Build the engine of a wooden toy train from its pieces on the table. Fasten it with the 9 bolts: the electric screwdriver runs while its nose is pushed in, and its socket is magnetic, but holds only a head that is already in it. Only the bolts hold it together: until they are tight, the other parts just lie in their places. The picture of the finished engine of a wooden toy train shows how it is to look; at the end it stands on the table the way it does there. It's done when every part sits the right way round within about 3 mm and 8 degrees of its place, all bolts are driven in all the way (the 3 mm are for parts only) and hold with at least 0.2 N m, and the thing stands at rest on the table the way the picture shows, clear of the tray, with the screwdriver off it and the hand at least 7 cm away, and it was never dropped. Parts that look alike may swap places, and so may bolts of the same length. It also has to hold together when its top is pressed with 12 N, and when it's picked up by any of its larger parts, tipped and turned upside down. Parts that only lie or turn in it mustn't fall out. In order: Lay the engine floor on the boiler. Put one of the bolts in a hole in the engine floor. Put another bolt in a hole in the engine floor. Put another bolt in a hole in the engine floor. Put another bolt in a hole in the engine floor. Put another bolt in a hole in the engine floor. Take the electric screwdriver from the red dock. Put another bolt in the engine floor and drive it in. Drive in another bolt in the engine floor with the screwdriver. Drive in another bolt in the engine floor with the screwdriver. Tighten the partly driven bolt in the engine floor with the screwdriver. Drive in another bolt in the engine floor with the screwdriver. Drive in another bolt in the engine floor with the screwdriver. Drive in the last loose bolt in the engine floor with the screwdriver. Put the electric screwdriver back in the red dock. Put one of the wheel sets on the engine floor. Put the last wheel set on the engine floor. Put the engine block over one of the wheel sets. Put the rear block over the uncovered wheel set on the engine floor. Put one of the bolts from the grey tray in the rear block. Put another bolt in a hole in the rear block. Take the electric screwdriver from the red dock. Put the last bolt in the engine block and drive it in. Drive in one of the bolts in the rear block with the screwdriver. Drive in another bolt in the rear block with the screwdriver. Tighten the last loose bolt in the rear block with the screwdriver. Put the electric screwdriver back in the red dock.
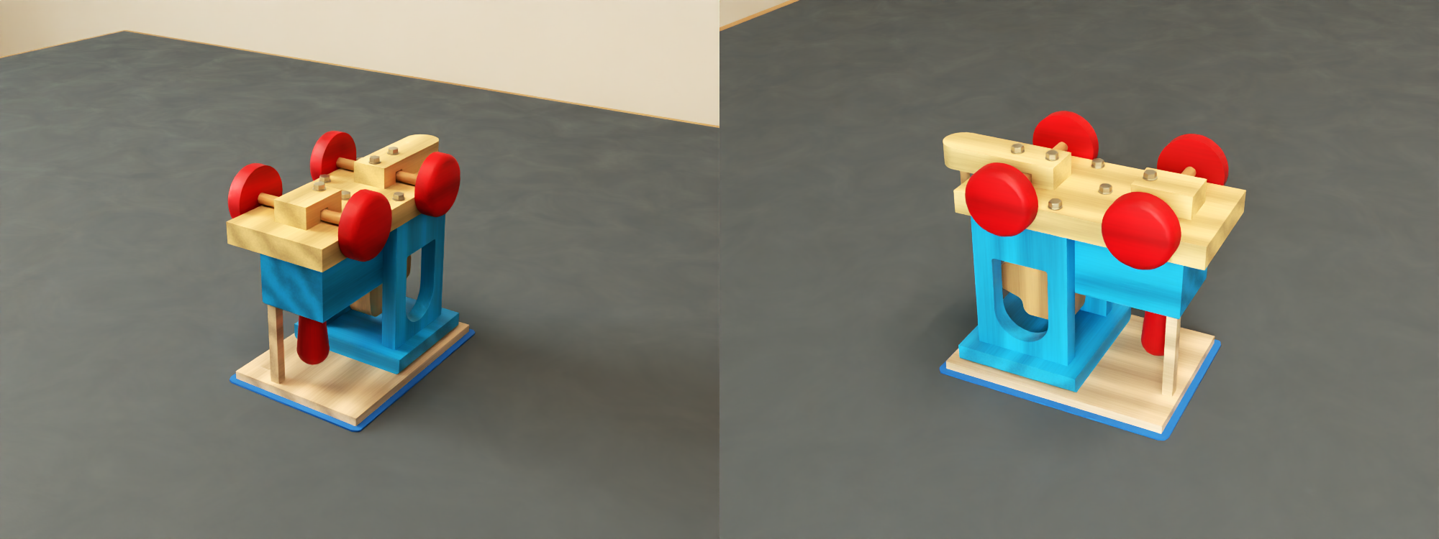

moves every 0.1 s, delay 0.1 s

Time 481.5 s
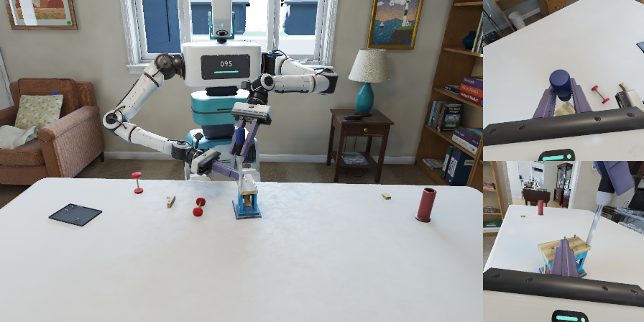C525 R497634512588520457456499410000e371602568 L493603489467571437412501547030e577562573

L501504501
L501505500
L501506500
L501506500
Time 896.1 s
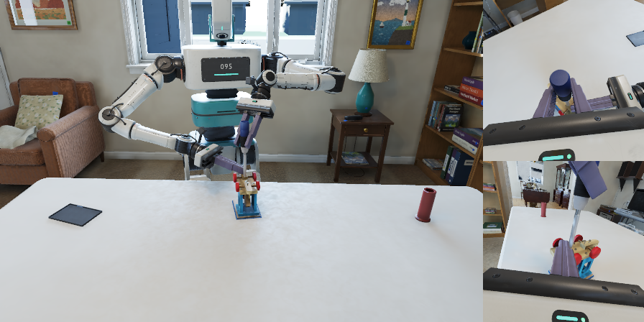C525 R499631519587520456455499411000e369596560 L496603509467571437412501548030e587563581

hold
hold
hold
hold
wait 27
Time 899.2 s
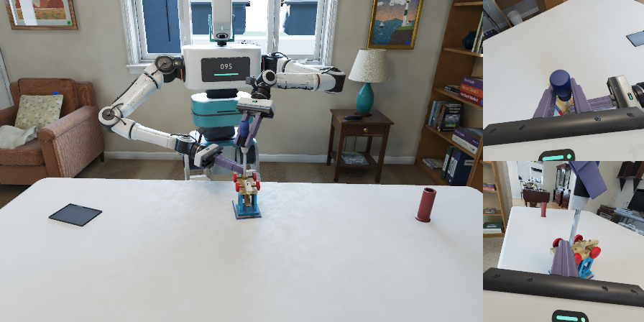C525 R499631519587520456455499411000e369596560 L496603509467571437412501548030e587563581

hold
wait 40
L500504500
L500501500
L500497500
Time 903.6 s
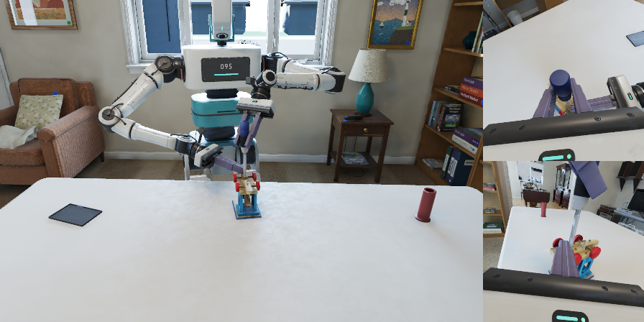C525 R499631519587520456455499411000e369596560 L496603509467571437412501548030e587562581

L500494500
L500488499
L501482497
L502487487
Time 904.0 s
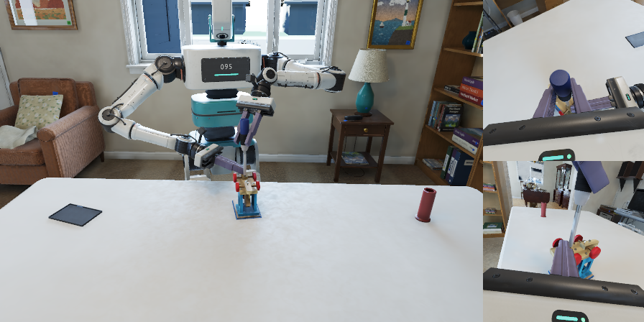C525 R499631519587520456455499411000e369596560 L496600508467571438412500548030e587561581

L504494476
L505500472
L505503476
L503506486
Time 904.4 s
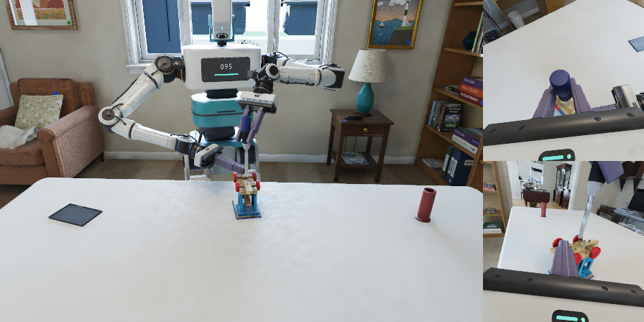C525 R499631519587520456455499411000e369596560 L498597498467571438412500548030e585559578

L501507495
L499506499
L499504500
L499503500
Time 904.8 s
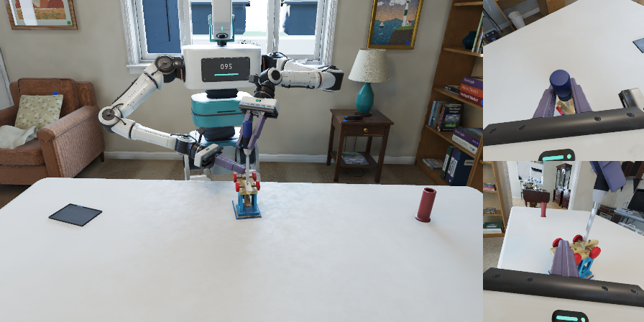C525 R499631519587520456455499411000e369596560 L498600496467571438412500548030e584561578

L500502500
L500501500
L500501500
hold
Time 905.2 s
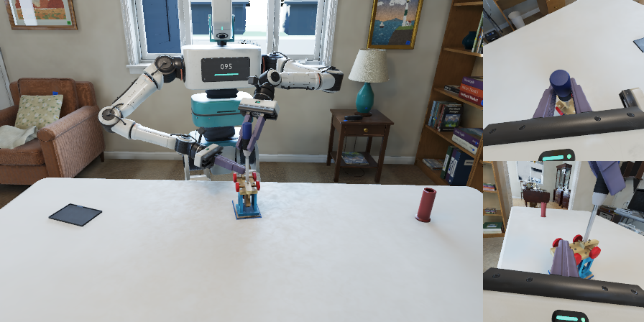C525 R499631519587520456455499411000e369596560 L498601496467571438412500548030e584561578

L501501500
L501502500
L500503500
L500504500
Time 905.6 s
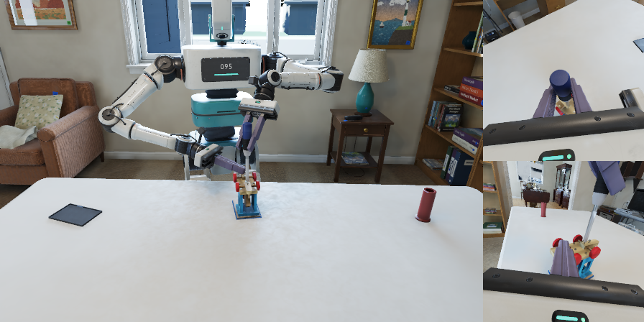C525 R499631519587520456455499411000e369596560 L498601496466571438412500548030e584561578

L500505500
L501506500
hold
L501506500
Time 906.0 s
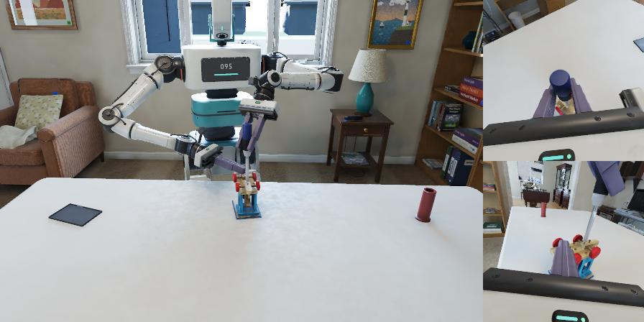C525 R499631519587520456455499411000e369596560 L498601496466570438412500548030e584561578

hold
hold
hold
hold
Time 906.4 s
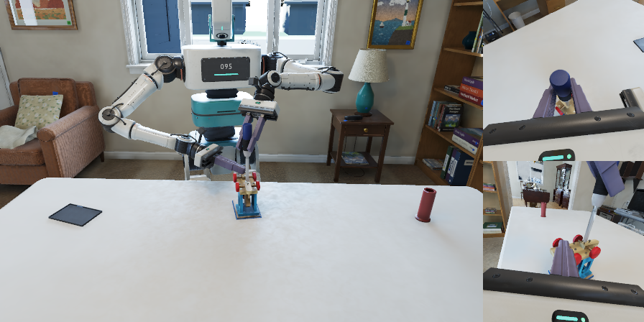C525 R499631519587520456455499411000e369596560 L498601496466570437412501548030e584561578

hold
hold
hold
hold
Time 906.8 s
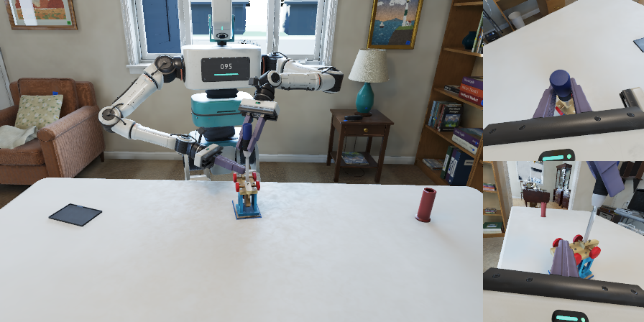C525 R499631519587520456455499411000e369596560 L498601496466570438412500548030e584561578

L501506500
hold
hold
hold
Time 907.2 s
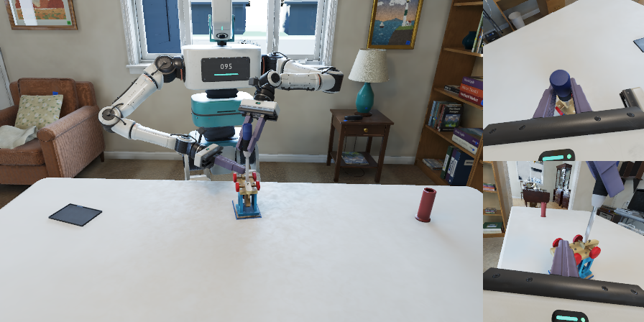C525 R499631519587520456455499411000e369596560 L498602496466570437412500548030e584562578

hold
hold
hold
hold
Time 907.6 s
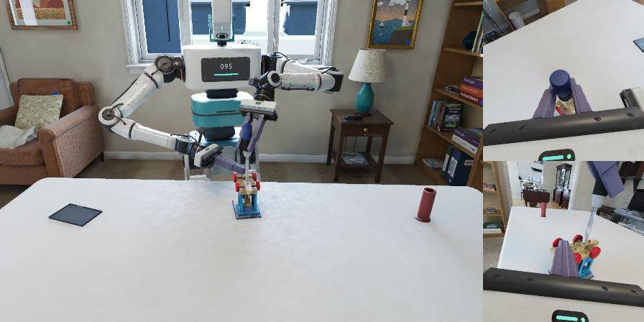C525 R499631519587520456455499411000e369596560 L498602496466570437412500548030e584562578

hold
hold
L500503499
L500500499
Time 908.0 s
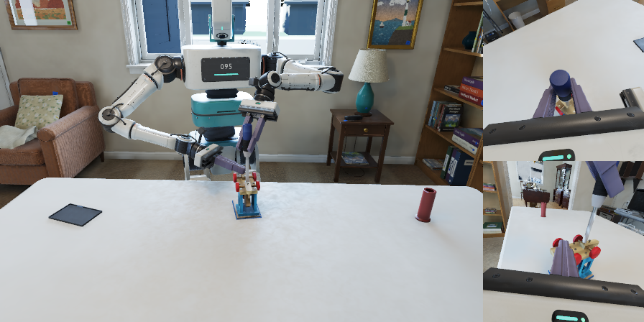C525 R499631519587520456455499411000e369596560 L498602496466571438412500548030e584562578

hold
hold
L500500500
hold
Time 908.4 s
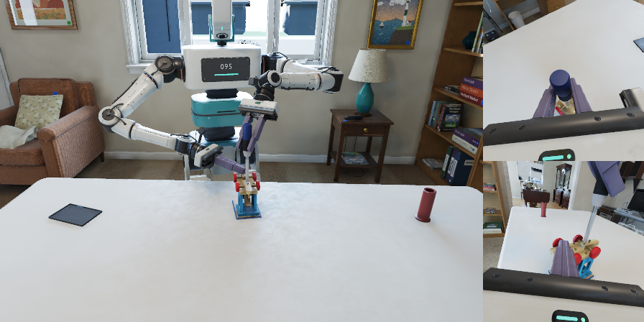C525 R499631519587520456455499411000e369596560 L498601496467571438412500548030e584561578

hold
hold
hold
hold
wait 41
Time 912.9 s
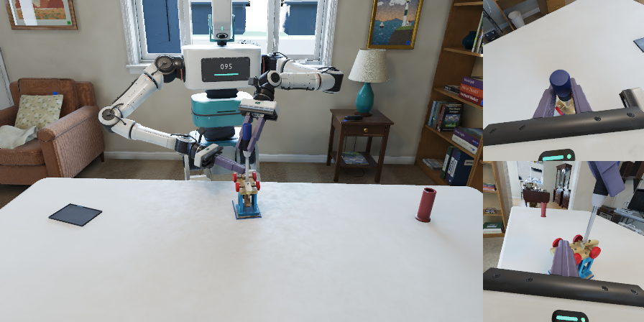C525 R499631519587520456455499411000e369596560 L498601496467571438412500548030e584561578

hold
hold
hold
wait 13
L501502500
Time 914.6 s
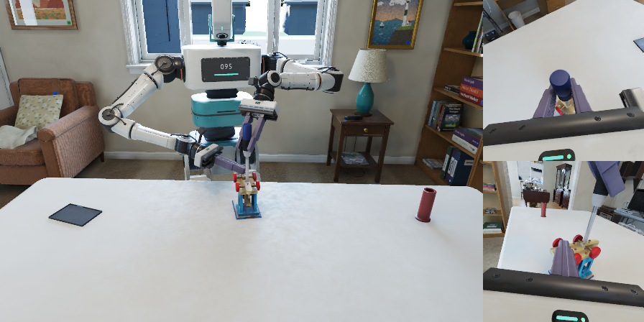C525 R499631519587520456455499411000e369596560 L498601496467571438412500548030e584561578

L500505500
L500507500
hold
hold
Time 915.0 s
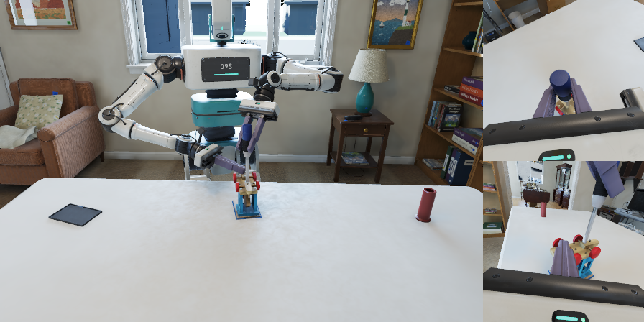C525 R499631519587520456455499411000e369596560 L498602496467571438412501548030e584562578

hold
hold
hold
L501504500
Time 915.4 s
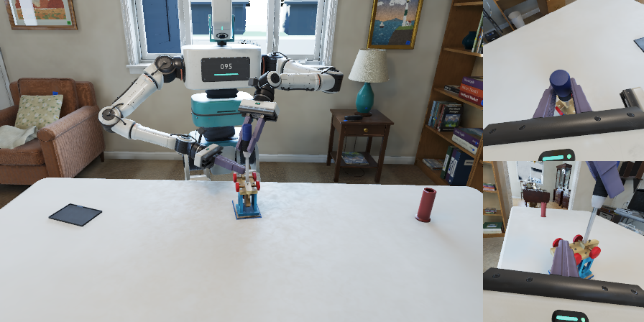C525 R499631519587520456455499411000e369596560 L498602496467571438412501548030e584562578

L501501500
L501500500
hold
hold
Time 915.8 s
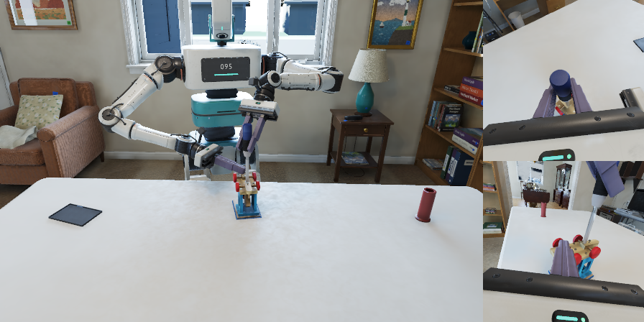C525 R499631519587520456455499411000e369596560 L498602496466571438412500548030e584562578

hold
hold
hold
hold
L500501500
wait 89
L500500500
L500498500
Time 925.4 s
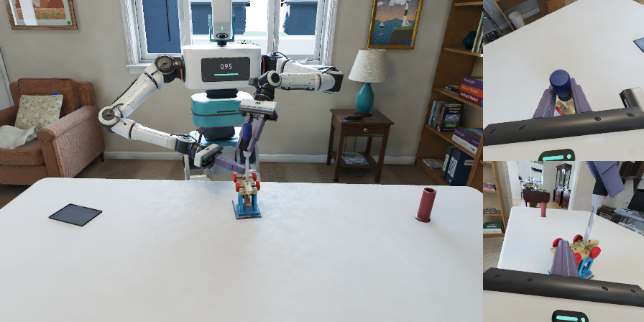C525 R499631519587520456455499411000e369596560 L498602496466571438412500548030e584561578

L500493500
L501486499
L501485494
L502494487
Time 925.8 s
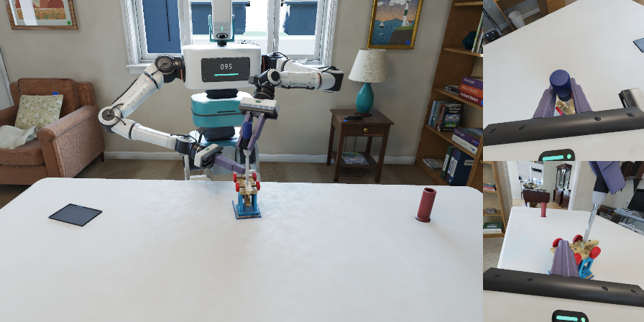C525 R499631519587520456455499411000e369596560 L499598496467571438412500548030e584559577

L502502486
L501506493
L500507499
L499505500
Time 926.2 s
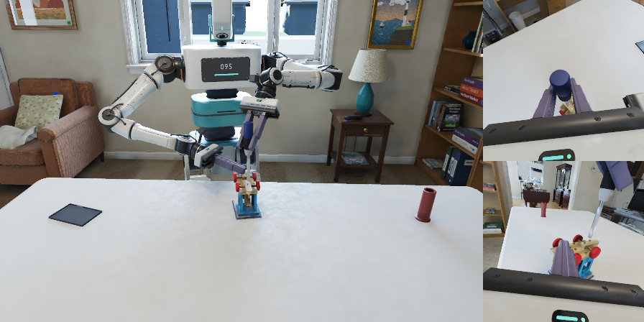C525 R499631519587520456455499411000e369596560 L499600492467571438412500548030e583560576

L500503499
L500503500
L500504500
L500505500
